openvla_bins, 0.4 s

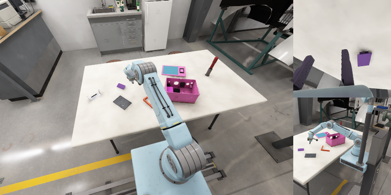R -127 -145 1025, 2 32 95, -42 86 -28, 60. Base. Camera 1564, 0 -63 -78

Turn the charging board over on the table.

128 128 128 128 128 128 212 129 203 128
